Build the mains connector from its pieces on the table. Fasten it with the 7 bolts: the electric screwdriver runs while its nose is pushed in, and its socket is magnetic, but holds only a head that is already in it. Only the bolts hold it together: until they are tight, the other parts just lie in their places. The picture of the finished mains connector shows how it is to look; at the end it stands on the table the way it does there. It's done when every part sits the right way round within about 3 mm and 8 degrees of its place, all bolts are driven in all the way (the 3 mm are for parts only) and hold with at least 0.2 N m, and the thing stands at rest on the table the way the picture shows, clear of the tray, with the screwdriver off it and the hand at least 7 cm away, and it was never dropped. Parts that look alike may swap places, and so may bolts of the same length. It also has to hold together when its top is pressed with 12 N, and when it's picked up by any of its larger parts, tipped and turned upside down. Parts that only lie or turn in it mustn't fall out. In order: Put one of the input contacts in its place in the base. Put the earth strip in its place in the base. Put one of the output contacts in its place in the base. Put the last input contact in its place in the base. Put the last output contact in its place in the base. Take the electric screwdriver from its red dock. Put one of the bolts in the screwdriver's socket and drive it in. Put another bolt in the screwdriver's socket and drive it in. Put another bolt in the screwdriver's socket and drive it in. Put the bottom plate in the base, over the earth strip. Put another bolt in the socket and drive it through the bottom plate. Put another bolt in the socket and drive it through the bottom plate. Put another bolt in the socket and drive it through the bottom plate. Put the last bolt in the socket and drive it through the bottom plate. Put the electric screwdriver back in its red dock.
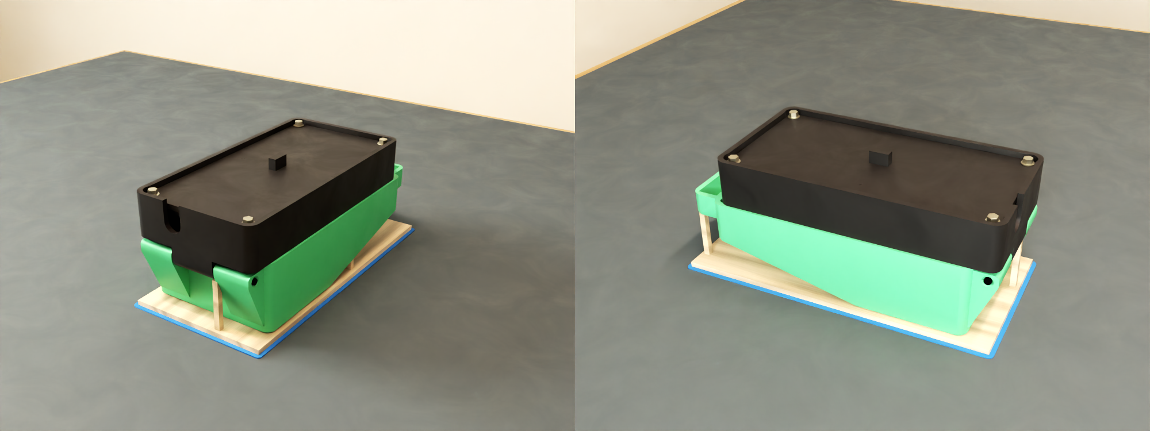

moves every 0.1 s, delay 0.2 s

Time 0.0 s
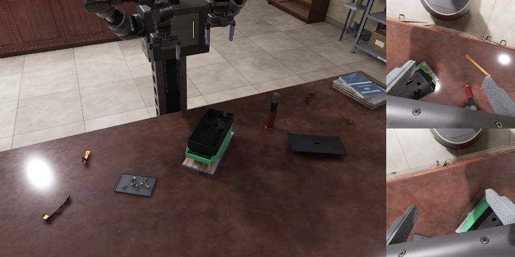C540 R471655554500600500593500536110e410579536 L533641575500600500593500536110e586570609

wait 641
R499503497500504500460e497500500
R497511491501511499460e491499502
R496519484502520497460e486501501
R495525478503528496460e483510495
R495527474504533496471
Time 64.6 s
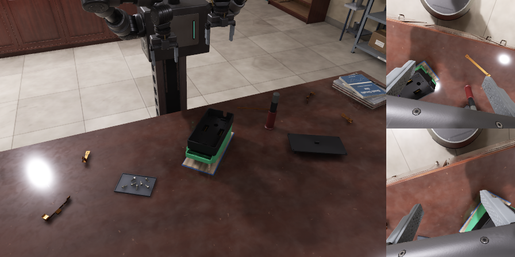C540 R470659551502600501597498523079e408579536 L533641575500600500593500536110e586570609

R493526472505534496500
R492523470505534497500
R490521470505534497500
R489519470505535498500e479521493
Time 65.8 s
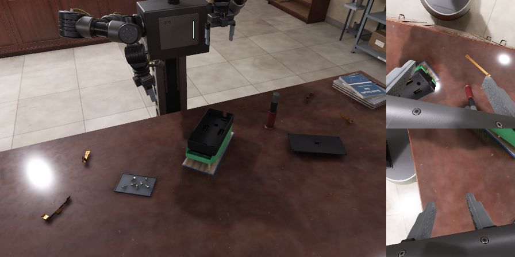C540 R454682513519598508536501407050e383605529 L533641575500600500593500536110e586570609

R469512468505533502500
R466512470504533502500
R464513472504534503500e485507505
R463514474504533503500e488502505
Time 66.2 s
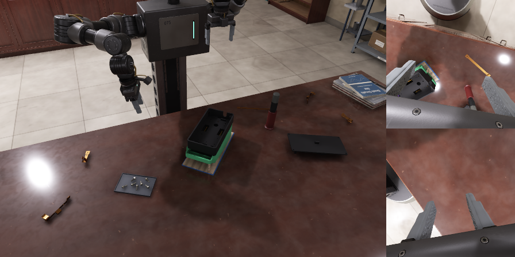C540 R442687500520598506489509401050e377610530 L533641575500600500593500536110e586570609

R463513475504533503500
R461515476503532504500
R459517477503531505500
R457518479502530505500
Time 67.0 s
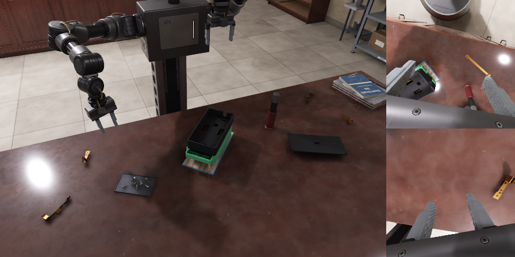C540 R410700482512599501416511446050e369618532 L533641575500600500593500536110e586570608

R458528488501526507500
R460527490500525506500
R464527492500523506500
R472525494500518504500
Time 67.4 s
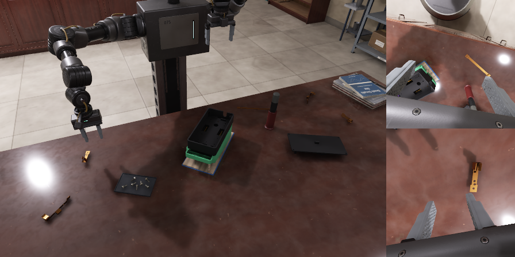C540 R393711477505600500402505480050e368623531 L533641575500600500593500536110e586570609

R486522497500510503500
R496517500
R501509500
hold
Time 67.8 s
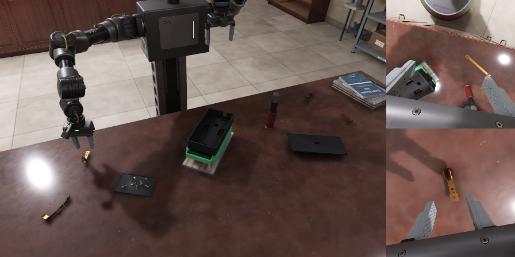C540 R386720476500600500400500498050e369628530 L533641575500600500593500536110e586570609

hold
hold
hold
hold
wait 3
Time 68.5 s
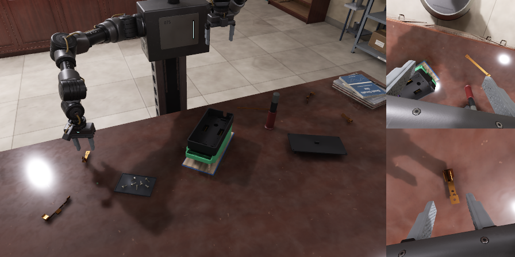C540 R386721476500600500400500497050e369629530 L533641575500600500593500536110e586570609

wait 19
R500501501500500500480
R498506504
R497511508
R497515509
R498516506
R499514503
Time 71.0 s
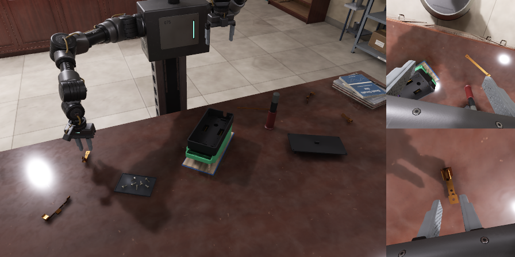C540 R385723478500600500400500497030e367631531 L533641575500600500593500536110e586570609

R500511501
R500508500
R500507501
R500504501
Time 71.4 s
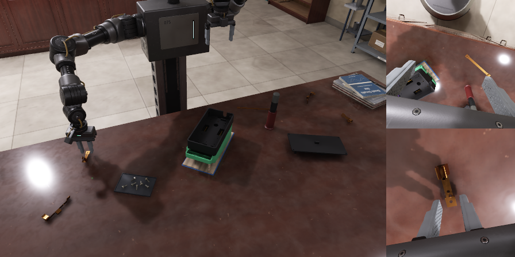C540 R385729479500600500400500497030e367633531 L533641575500600500593500536110e586570609

hold
R500500500
R500500500500500500470
hold
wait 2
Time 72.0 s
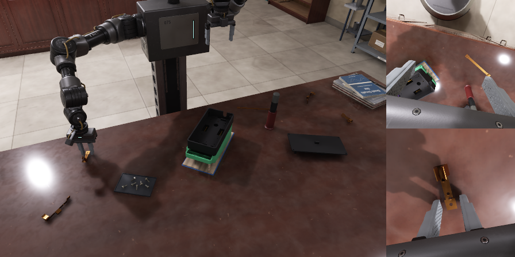C540 R385730479500600500400500497030e367634531 L533641575500600500593500536110e586570609

hold
hold
R500497500
R500493500
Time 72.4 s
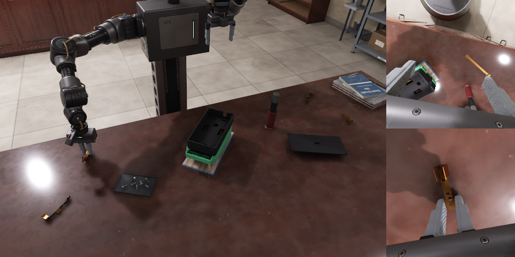C540 R385730479500600500400500497016e367634531 L533641575500600500593500536110e586570609

R500486500
R500481500
R500479500
R500482501
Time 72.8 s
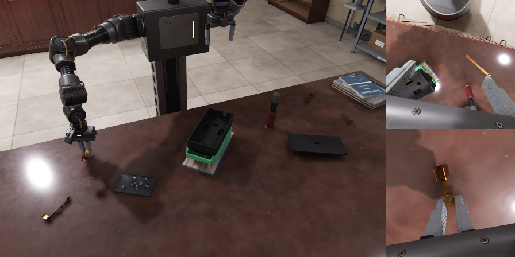C540 R385726479500600500400500497016e366632532 L533641575500600500593500536110e586570608

R500487501
hold
R500498500
hold
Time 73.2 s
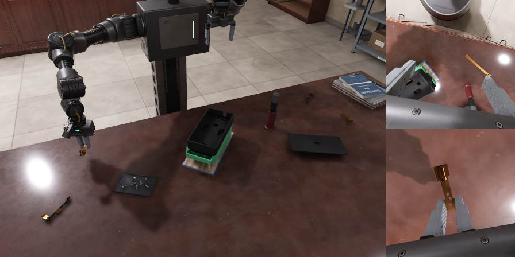C540 R385720479500600500400500497016e365629533 L533641575500600500593500536110e586570608

R500500500
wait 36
L500500500500500500460
R505499501500499499500 L499504496500492502460e501500502
R511497503500498497500 L497509490499481504460e502500504
R515496504501498496500 L496512486499473507460e504501504
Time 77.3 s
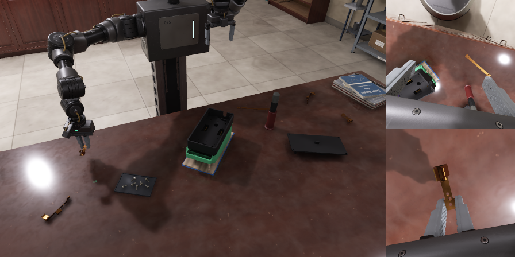C540 R385720479500600500400500497016e365629533 L533642575500600500593500536108e586570609

R516496505501498496500 L495512484499469508460
R519496507502497495500 L495511484499467509468
R524495509502496493500 L496512485500466509500
R527494510503495492500 L497511487501466510500
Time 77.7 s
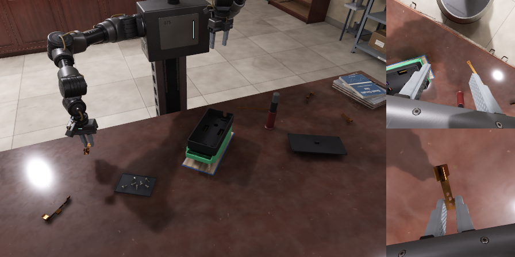C540 R390719481505600501400505494016e365629533 L531646569491600498573508568050e589573608

R528494511503495491500 L496510488502467510500e514517496
R528494511503495490500 L496509488503467510500
R527494510502494489500 L496508488505467510500
R527494510502494489500 L496508489505468511500
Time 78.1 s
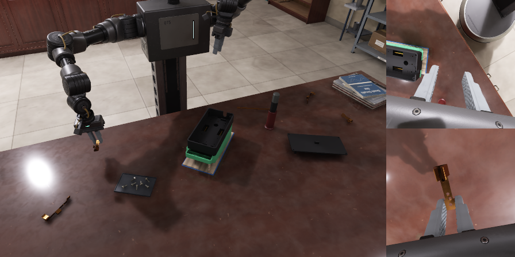C540 R401717485516599505402516488016e364629533 L529650564481598493533513593040e595580606

R527494511503494489500 L496509489506468511500
R528493510502494488500 L496509490507468511500
R528493509502493488500e498500501 L496508490508468512500
R526493509502494488500 L496507490508469512500
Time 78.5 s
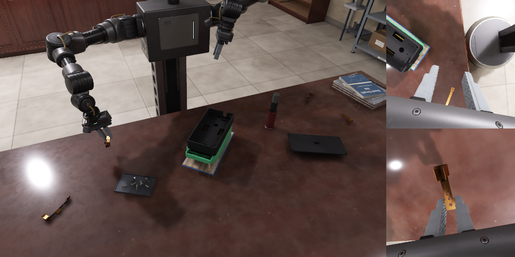C540 R412715489530595511407531481016e363630534 L528654559470595490488507599040e600588603

R526493510502494487500 L496507490509469512500
R526493510501494486500 L497506490510470512500
R526494510501493486500 L497507490511470513500
R526493510501494486500 L496506490512471513500
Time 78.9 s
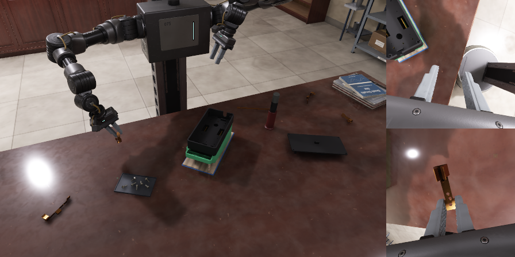C540 R423712493544588516416547474016e362632535 L526657555460591486447490584040e605597602

R526493510501494486500 L497506491513471513500
R526493510500494486500 L497506491513471513500
R526492509500494485500 L496506491514471514500
R526492509500495485500 L496507491515472514500
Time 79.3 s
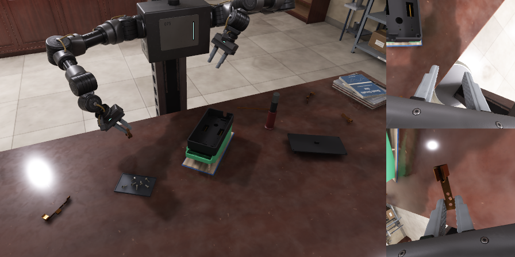C540 R433709497558578521429562468016e361635535 L525659551451585483422466553040e609605602

R527492509499495485500 L497507490516473515500
R527492509499495485500 L497506490516473515500e509519500
R527492509499495485500 L497506491517474515500
R526492509499496485500 L497505491517475515500
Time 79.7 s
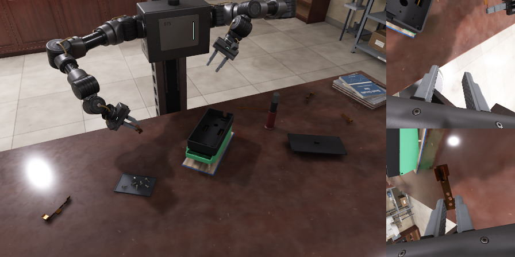C540 R444706500571565526445575462016e361639535 L523662547442579480419443512040e612614601

R525493510499496485500 L497507491518475515500
R524491509498496484500 L497506490519476515500
R524492510498496484500 L496506491520477516500
R524492510498497485500 L497506491521477516500
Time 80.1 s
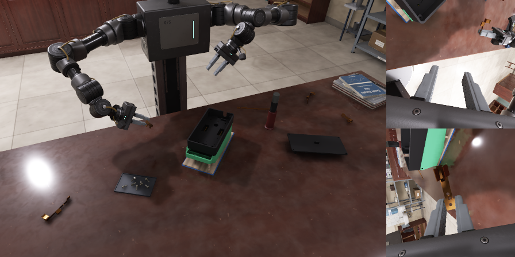C540 R454703504581550530464583458016e361644535 L522664543434571476435430470040e615622601

R524491510498498485500 L498506491521478516500
R524490509498498485500 L498506490521479517500
R524491509498498485500 L497506490521479517500
R525492510498498485500 L497507490523480517500e502521502
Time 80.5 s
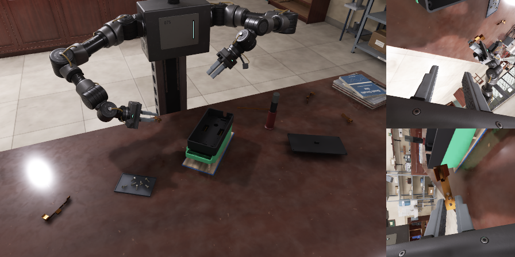C540 R463700508589534532484587454016e362651536 L521667539427563474466433434040e616631602

R525493510498499486500e509519498 L497506490523481517500
R525493510498499486500 L497507491524482517500
R526491509498499486500 L496504491524483517500
R525493510498499487500 L497508491525484518500
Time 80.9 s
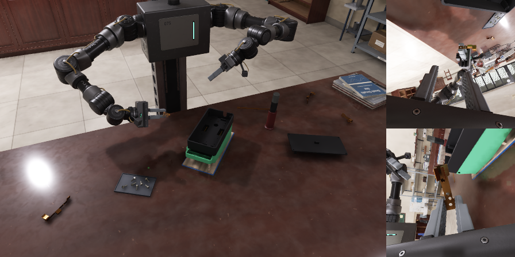C540 R473696511593516534502588452016e365658535 L520669535421554472501454411040e617639602

R525491509498500488500 L496506489524484518500
R524491509498500488500 L496508488525485518500
R525492509499500488500 L495507488525486518500
R523493508499501489500 L496508488526487518500
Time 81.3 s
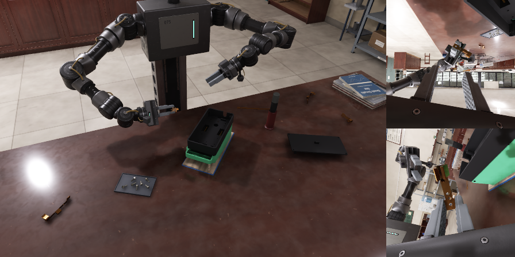C540 R484693515594501535518584449016e371666534 L518672531415544470529491405040e616649602

R523494508499501490500 L495508488527488518500
R521494508498501492500 L495509488527489518500
R520494508498500493500 L495509487527489518500
R516494507499500494500 L494510486527490518500
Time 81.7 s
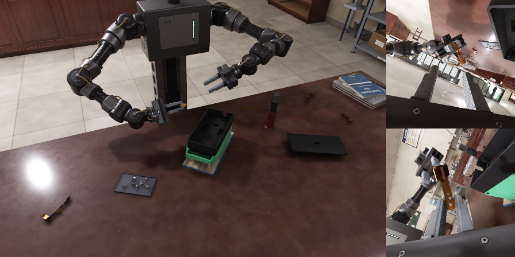C540 R493691519593488534530580448016e377673534 L516675526411533469542534416040e613659601

R513496506500500495500 L492511485527491518500
R511497504500501496500 L488510486520494514500
R511498504499501497500 L485508489510497508500
R508498504499500498500 L487504494503499503500
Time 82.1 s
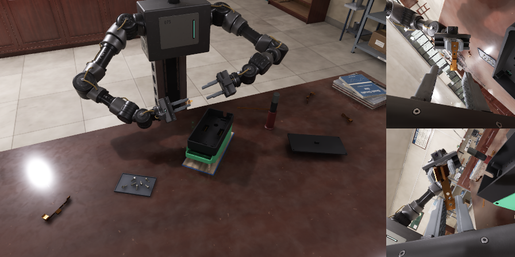C540 R499689521592481534536576446016e381677533 L514680521408523467539571441040e607669599

R503499502500500499500
hold
R500500500
L500500500
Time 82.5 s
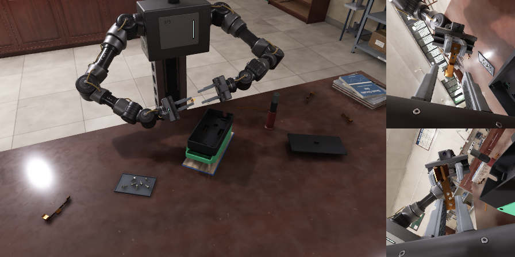C540 R502688522592479534537575446016e383678533 L510681518408520467536576446040e604671598

hold
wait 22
L497501499500500500482
L491502496
L486504494e493500491
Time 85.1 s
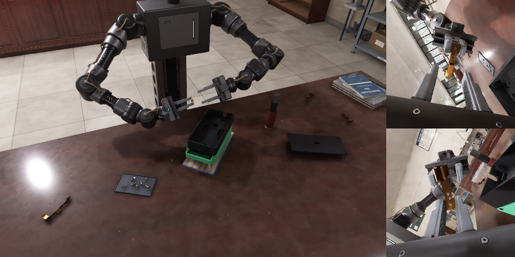C540 R502688522592479534537575446016e383678533 L510681518408521467536576446038e604671597

Re500498497 L486504494
L488503495
L490501496
L493501498
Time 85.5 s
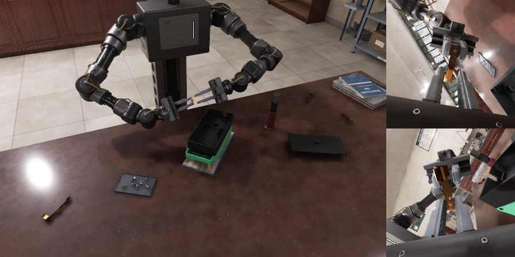C540 R502688522592479534537575446016e383677532 L504683516408521467536576446022e601672594

L496501499
hold
L500500500
L500499500500500499478
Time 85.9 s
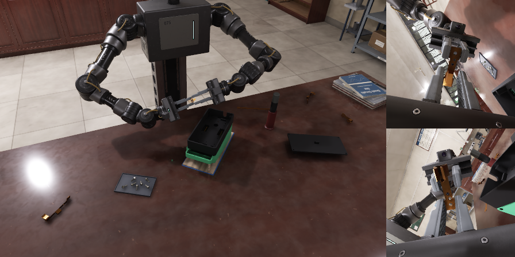C540 R502688522592479534537575446016e383677532 L502683515408521467536576446022e600672593

hold
hold
hold
hold
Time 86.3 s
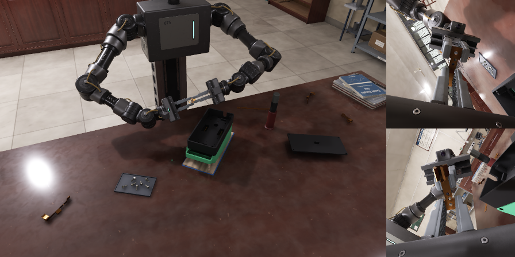C540 R502688522592479534537575446016e383677532 L502683515408521467537575446007e600672592

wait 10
R500500500500500500516
hold
hold
hold
hold
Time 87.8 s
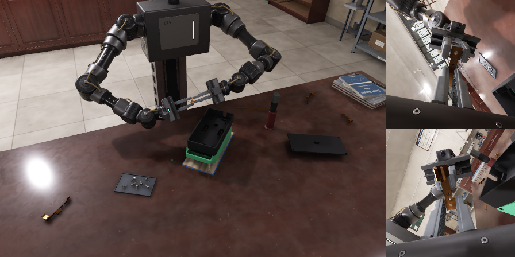C540 R502688522592479534537576446032e383677532 L502683515408521467537575446007e600672592

R496500499
R491502497
R485503494
R480504493
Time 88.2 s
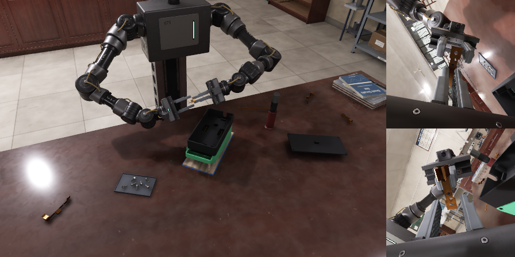C540 R500688521592479534537576446032e382677533 L502683515408521467537575446007e600672592

R479503493
R482503494
R489502495
hold
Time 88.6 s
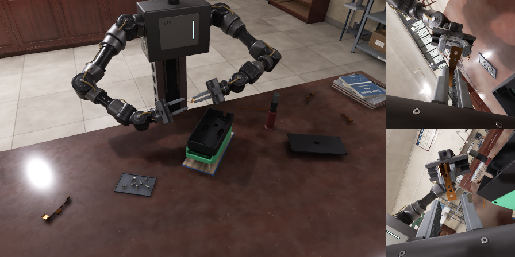C540 R493690519592479534537576446032e377676535 L502683515408521467537575446007e600672592

R500500500
hold
hold
hold
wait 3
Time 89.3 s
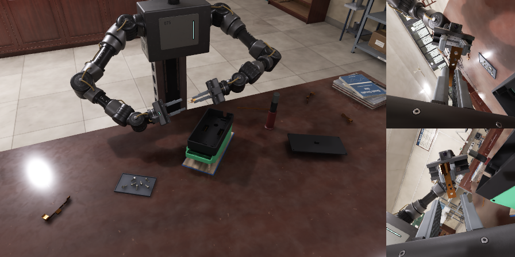C540 R492690518592479534537576446032e377676535 L502683515408521467537575446007e600672592

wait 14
R497500500500500501518 L502501500500500498500
R488501498501499505500 L506503497503500491500
R479501497502499512500 L509504494505500483500
R474501498503499521500 L510504493506500479500
R474501501504500529500 L510506494507500477500
R475501502505501533500 L512506495508501476500
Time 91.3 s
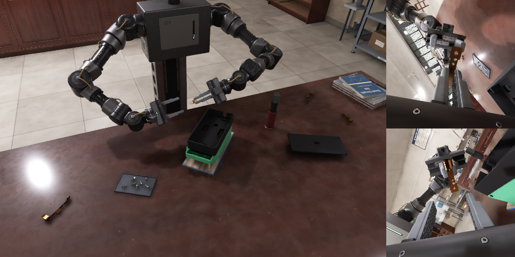C540 R486691517593488534529580448050e370668535 L505684513412536468548572449007e600662588

R477502502505502534500 L513506495508501475500
R478502502505504533500 L512505495508501475500
R479502502505505533500 L511505495508501475500
R479501501504507533500 L512504496508501475500
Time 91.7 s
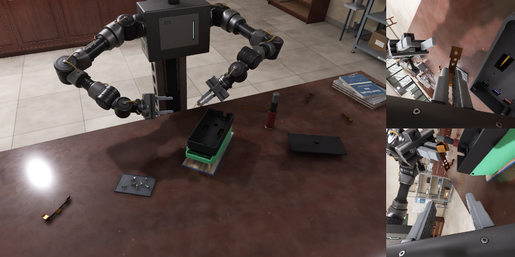C540 R477691518591527533491588454050e362650535 L510687511428565475568558455007e593644579

R478501500503508533500 L513504496508501475500
R478500500502510533500e510465492 L512506496508501476500e455459482
R478500500502511532500 L511507496508501476500e449459484
R478499500500512532500 L511508497508501476500e442461486
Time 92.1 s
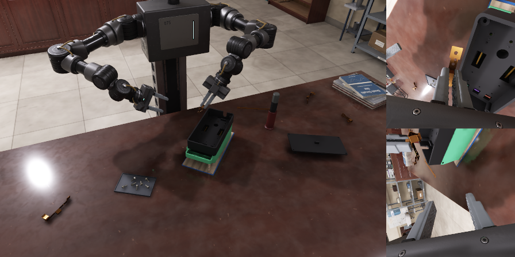C540 R468692518574562526449577462050e363637534 L514689510454587484583537459007e578627571

R476499500499513531500 L512509498508501476500e439468489
R476498500498514531500 L511514498507501478500e440481491
R475497500497515530500 L510515498505501482500
R474497501495515529500e533460491 L506518499504501487500
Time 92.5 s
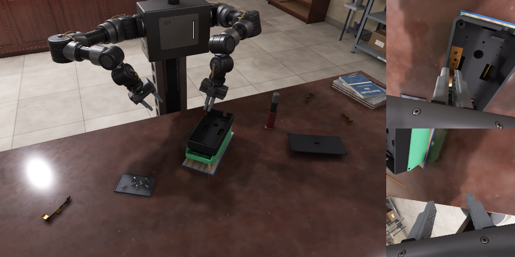C540 R458692518545588516416548475050e371625530 L519692508484599495591513461007e555615567

R474497502494515528500e534453496 L504519499503501492500
R476495501494513523500e530455500 L502517500e486509497
R481495501495509516500e522468502 L501514500500500499500
R490496501498504508500
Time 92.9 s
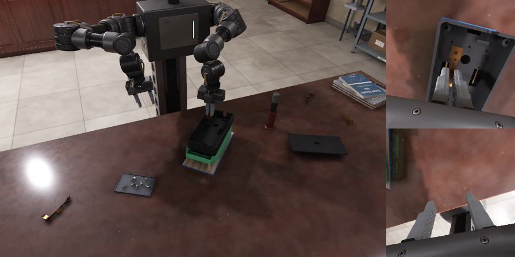C540 R448691518511599503401511492050e383609528 L521699508500600500592501460007e543618565

hold
hold
R500500500500500500500
hold
